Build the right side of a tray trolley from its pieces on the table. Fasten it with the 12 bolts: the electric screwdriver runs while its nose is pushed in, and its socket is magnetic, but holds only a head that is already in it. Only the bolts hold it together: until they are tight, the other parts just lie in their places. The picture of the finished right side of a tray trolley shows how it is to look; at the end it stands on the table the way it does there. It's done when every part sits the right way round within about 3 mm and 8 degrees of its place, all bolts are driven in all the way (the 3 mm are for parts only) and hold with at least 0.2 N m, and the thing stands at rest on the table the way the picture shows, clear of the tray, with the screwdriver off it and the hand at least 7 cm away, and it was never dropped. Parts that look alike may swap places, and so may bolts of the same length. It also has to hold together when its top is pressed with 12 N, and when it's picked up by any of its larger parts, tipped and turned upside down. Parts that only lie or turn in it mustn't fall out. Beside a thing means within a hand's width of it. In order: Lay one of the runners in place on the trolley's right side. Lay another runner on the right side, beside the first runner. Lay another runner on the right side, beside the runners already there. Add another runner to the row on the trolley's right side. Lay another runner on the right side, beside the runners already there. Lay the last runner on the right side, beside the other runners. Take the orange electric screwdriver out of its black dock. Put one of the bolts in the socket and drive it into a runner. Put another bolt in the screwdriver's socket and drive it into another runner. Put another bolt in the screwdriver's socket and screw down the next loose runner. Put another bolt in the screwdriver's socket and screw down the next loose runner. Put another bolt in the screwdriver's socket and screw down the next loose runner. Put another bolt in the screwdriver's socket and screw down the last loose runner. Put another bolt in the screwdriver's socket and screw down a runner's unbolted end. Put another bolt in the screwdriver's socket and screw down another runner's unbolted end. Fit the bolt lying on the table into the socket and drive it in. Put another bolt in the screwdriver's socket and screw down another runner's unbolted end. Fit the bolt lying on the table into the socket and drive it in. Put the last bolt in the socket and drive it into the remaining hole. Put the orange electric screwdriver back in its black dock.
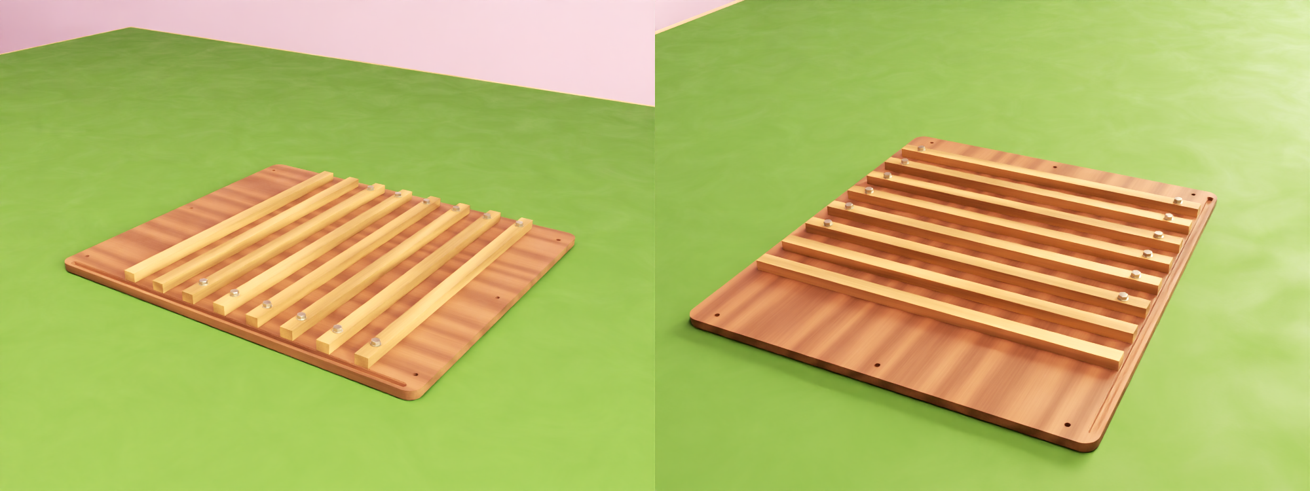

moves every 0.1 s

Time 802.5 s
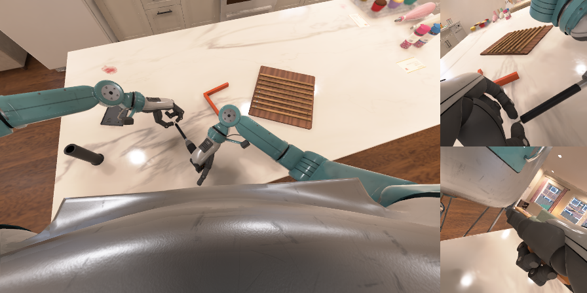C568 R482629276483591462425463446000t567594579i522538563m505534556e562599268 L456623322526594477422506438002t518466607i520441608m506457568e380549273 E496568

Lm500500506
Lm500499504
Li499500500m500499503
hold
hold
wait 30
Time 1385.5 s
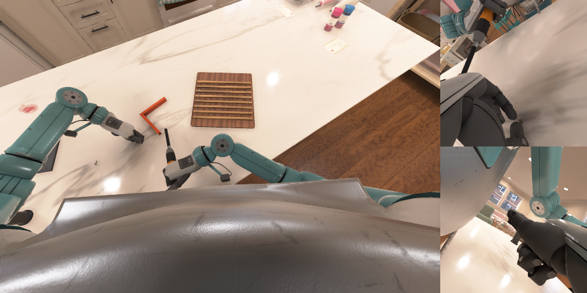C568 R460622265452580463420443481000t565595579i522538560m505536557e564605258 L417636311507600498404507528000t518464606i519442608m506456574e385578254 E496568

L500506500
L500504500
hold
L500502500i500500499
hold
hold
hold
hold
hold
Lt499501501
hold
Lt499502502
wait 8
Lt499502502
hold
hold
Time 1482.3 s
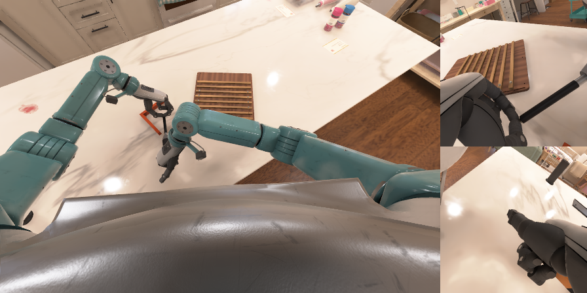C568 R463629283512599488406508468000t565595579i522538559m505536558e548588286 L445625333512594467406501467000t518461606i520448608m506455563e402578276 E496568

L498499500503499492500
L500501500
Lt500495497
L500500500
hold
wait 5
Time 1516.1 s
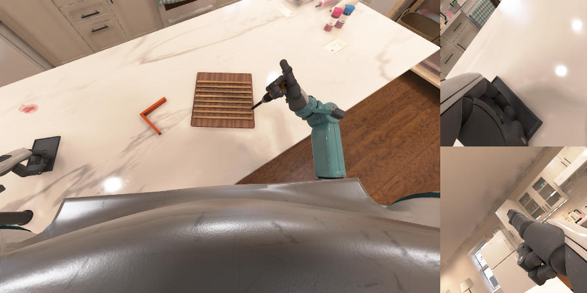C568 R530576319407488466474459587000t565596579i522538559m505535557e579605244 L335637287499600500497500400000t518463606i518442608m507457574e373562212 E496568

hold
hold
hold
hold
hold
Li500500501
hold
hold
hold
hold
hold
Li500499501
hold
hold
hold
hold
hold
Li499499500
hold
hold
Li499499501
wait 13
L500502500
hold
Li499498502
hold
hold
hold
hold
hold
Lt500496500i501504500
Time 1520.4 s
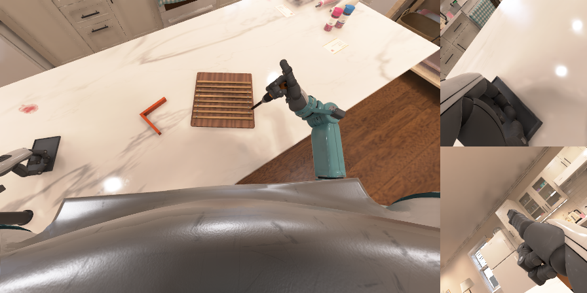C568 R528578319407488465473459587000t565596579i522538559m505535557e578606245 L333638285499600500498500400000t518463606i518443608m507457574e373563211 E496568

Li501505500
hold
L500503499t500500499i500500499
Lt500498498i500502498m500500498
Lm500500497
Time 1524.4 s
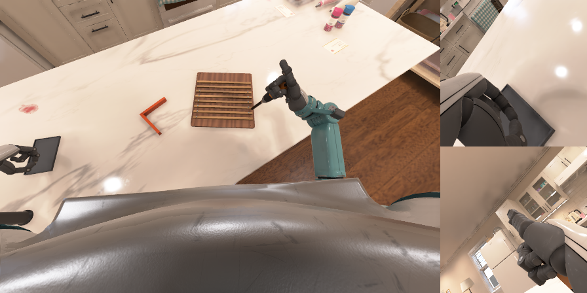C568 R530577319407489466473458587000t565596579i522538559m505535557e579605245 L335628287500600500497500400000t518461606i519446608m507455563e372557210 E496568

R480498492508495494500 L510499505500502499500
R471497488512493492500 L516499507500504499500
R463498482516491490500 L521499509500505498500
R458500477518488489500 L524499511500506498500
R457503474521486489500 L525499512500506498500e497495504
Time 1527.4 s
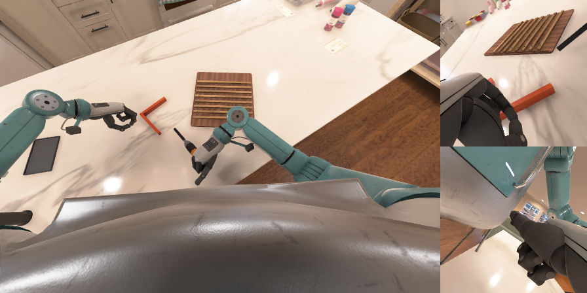C568 R483622275465581452432443454000t560598579i523540558m505535558e568601267 L416624323520597484436500423000t518461606i519446608m507455563e377571244 E496568

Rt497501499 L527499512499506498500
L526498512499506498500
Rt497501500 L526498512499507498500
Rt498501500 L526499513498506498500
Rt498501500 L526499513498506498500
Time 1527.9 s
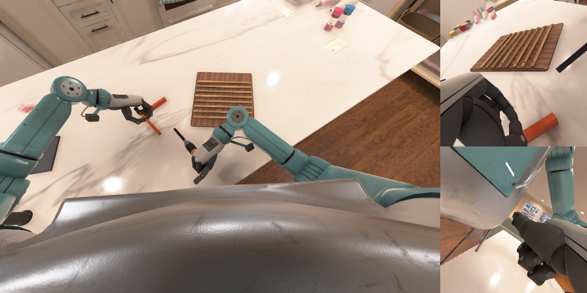C568 R483622275465581452432443454000t556599578i523540558m505535558e568601267 L431623329521595479427501431000t518461606i519446608m507455563e385576256 E496568

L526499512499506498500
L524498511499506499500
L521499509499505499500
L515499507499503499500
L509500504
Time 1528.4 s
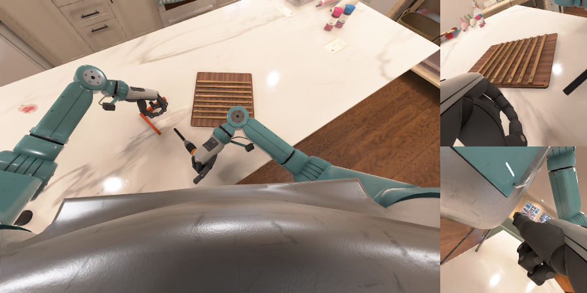C568 R483622274465580452432443454000t555600578i523540558m505535558e568601267 L442623334521594474421501438000t518461606i519446608m507455563e393579265 E496568

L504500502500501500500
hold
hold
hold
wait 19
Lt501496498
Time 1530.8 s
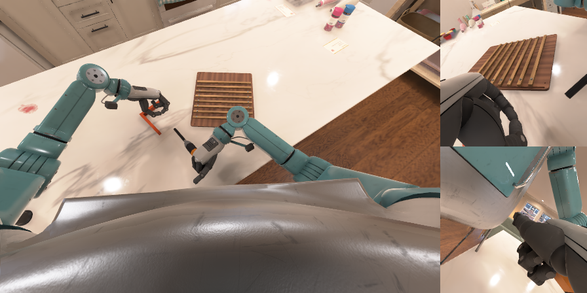C568 R483622275465580452432443454000t555600578i523540558m505535558e568601267 L444623335521594474421501439000t518461606i519446608m507455563e394579266 E496568

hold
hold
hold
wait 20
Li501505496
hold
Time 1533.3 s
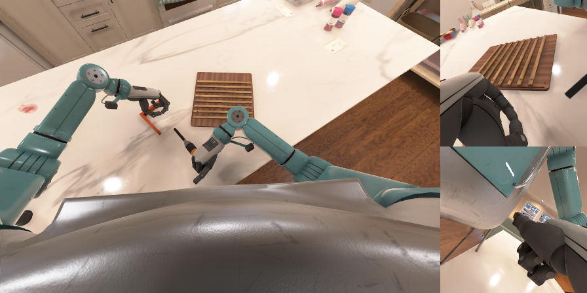C568 R483622275465580452432443454000t555600578i523540558m505535558e568601267 L444623335521594474421501439000t519461606i519446608m507455563e394579266 E496568

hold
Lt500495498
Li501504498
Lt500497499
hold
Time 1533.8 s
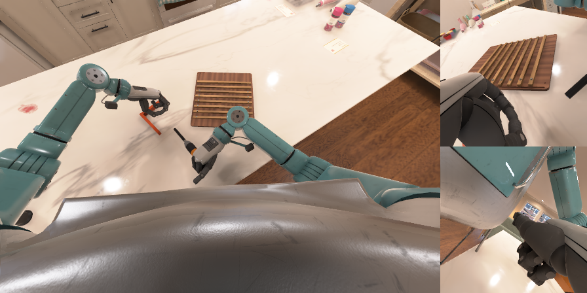C568 R483622275465580452432443454000t555600578i523540558m505535558e568601267 L444623335521594474421501439000t518459605i519447606m507455563e394579266 E496568

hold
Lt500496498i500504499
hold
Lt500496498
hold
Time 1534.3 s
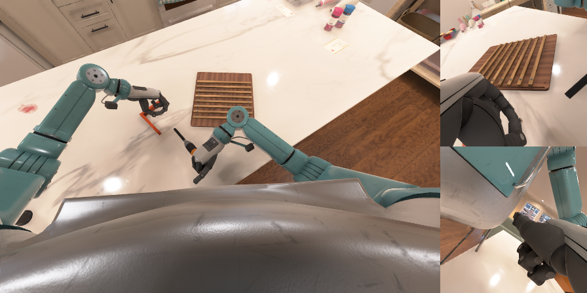C568 R483622275465580452432443454000t555600578i523540558m505535558e568601267 L444623335521594474421501439000t518459606i519449606m507455563e394579266 E496568

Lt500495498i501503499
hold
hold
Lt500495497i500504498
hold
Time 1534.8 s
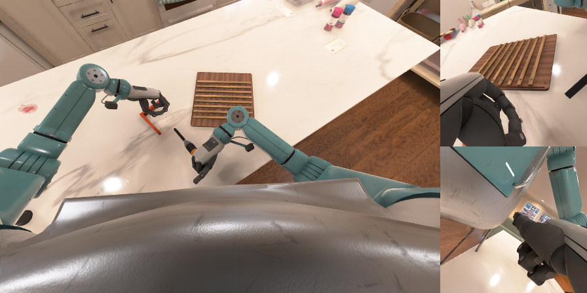C568 R483622275465580452432443454000t555600578i523540558m505535558e568601267 L444623335521594474421501439000t518458606i520449607m507455563e394579266 E496568

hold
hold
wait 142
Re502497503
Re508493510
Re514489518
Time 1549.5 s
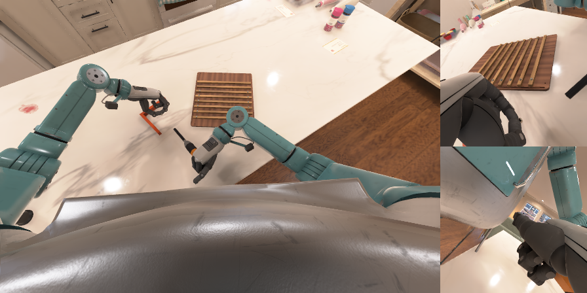C568 R483622275465581452432443454000t555600578i523540558m505535558e569600269 L444623335521594474421501439000t518458606i519449607m507455563e394579267 E496568

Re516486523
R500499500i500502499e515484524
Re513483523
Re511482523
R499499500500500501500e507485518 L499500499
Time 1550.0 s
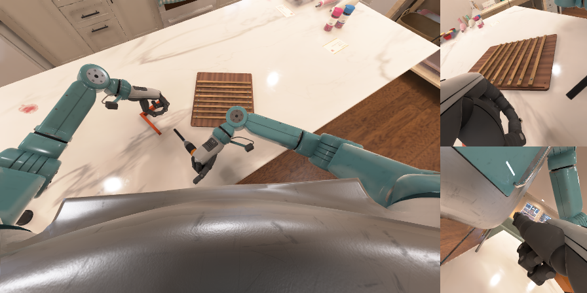C568 R483622275466581452432443454000t555600578i523540558m505535558e577592281 L444623335521594474421501439000t518458606i519449607m507455563e394579267 E496568

R497497501499502501500 L497500497
R493493500496504501500 L494500495501501500500
R487488500494506501500 L489501492502503501500
R482484501492508501500 L485502488502503501500
R478482501490510501500 L481502484502504501500
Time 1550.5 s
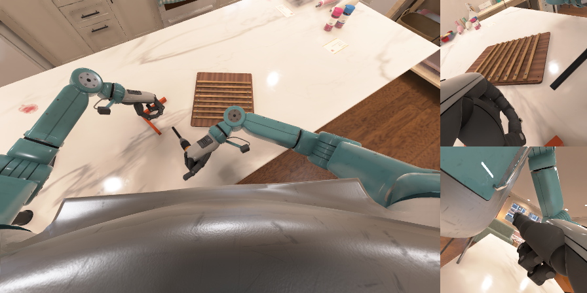C568 R476617275459574447429438468000t555600578i523540558m505535558e575591282 L438624330519595476418502442000t518458606i519449607m507455563e391578263 E496568

R477480501488511501500e493503498 L479503482503505502500
R476479502488511501500 L479503483503505502500
R477479504488512501500 L479504483503504501500
R477479505488512502500 L478504483503504501500
R478479506488512502500 L478503483503505501500
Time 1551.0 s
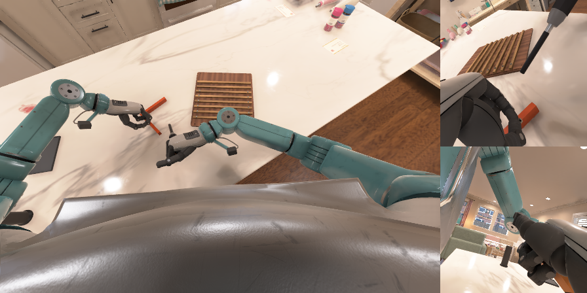C568 R463605276446560441426432499000t555600578i523540558m505535558e571593281 L426626321514597480414502450000t518458606i519449607m507455563e383576253 E496568

R479480507488512501500 L478503483503505501500
R480480508489512501500 L478503483504504501500
R481481508489512501500 L478503482504504501500
R482481508488512501500 L479503482503505501500
R483481509488511501500e495500501 L479503482503505501500
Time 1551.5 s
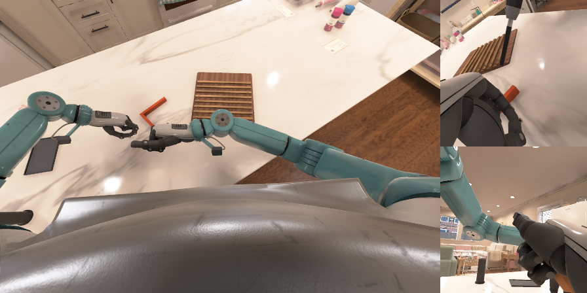C568 R451594281432545442430435531000t555600578i523540558m505535558e567595279 L414627312511598486410504458000t518458606i519449607m507455563e377571243 E496568

R485483511488511501500 L478504482503504501500
R486483512488512501500 L478503482503504501500
R488484511488512501500 L478503482503505501500e490484486
R490486511489512501500 L478503482503505501500
R491487513489512501500 L478503483503504501500
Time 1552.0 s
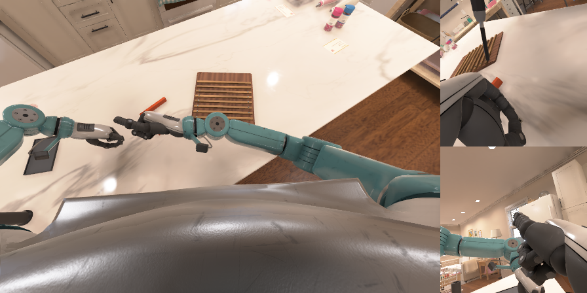C568 R445586287421532448440443556000t555600578i523540558m505535558e566594281 L403629304509599491407505465000t518458606i519449607m507455563e372563235 E496568

R492487512488512501500 L479503483503504501500
R495488512488512501500e504471532 L479503482504505501500
R498490513488512501500 L478503482504505501500
R499492515488512500500 L478503483503504500500
R499493515488511500500 L479503483503504500500
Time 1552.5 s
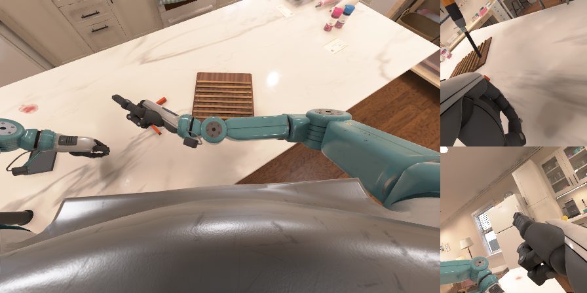C568 R440581293411519459455459579000t555600578i523540558m505535558e565583295 L390632293507600497404506472000t518458606i519449607m507455563e368558227 E496568

R501494515488511500500 L481504484503504501500
R503494514488512501500 L484505487502504501500
R504496514488512501500 L488507490502503500500
R505498513489511500500 L493509494
R506501512490510500500 L497510497
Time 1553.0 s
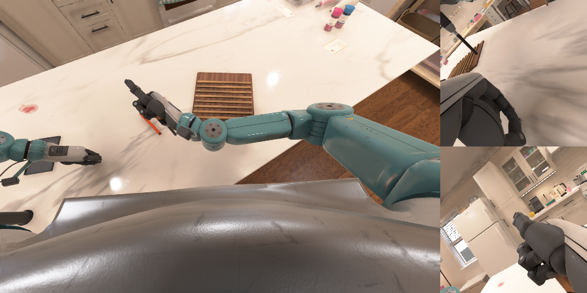C568 R444577303403509478477480595000t555600578i523540558m505535557e567579297 L384635288507600501403507479000t518458606i519449607m507455563e369555225 E496568

R505505510491508500500 L500508499
R504510508494506500500 L500506500
R502515504497504499500 L500504500
R501517502498502499500 L500502500
R500517500
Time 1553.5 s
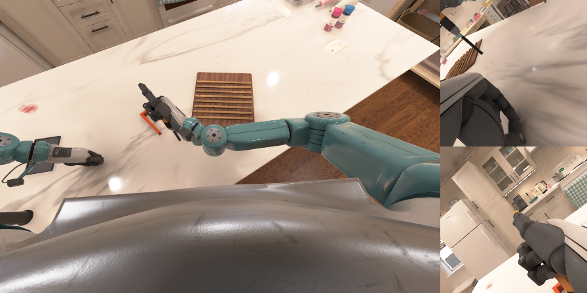C568 R445584307401507485485489598000t555600578i523540558m505535557e567583293 L384637288507600501403507479000t518458606i519449607m507455563e370558226 E496568

R500514500
R500510499
R500506500
R500503500
R500502500
hold
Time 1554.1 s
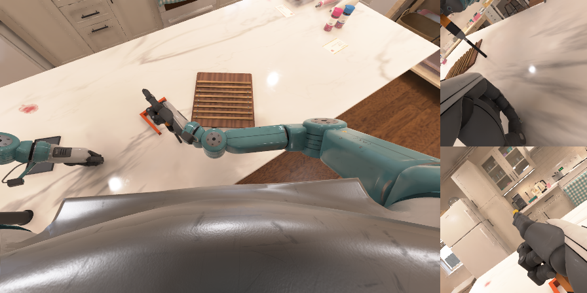C568 R443589305402507484484489598000t555600578i523540558m505535557e565587291 L382638287507600501403507478000t518458606i519449607m507455563e369559224 E496568

hold
hold
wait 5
Lt500498498i500501499m500500502
Lt500503500i500496501m500501508
Lt500505500i499494501m500501507
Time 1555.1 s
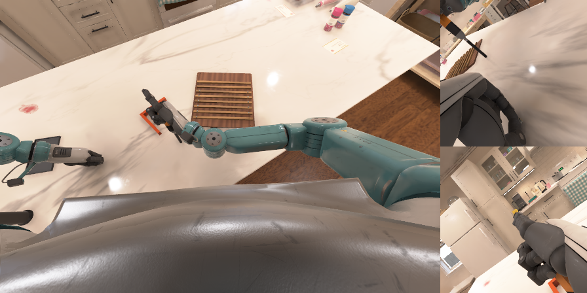C568 R443589305402508484484489598000t555600578i523540558m505535557e565587291 L382638287507600501403507478000t518458606i519449606m507455565e369559224 E496568

hold
Lm499500502
Lt500502500i500498500m499500502
hold
L500499500m500500502
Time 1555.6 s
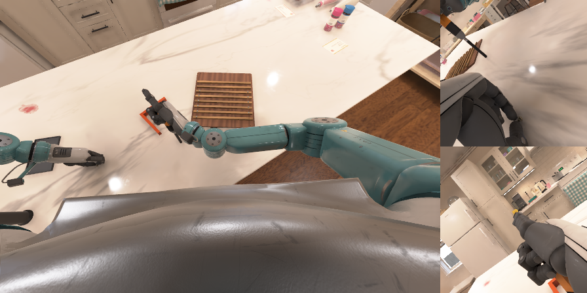C568 R443589305402508484484489598000t555600578i523540558m505535557e565587291 L382638287507600501403507478000t518463606i519443608m506456571e369559224 E496568

L500496500m500500502
L500491501500500501500t500502500i500499500m500500502
L501484504500500503500m500500502
L502480507499500504500i500498500
L503481508499500504500i499499500
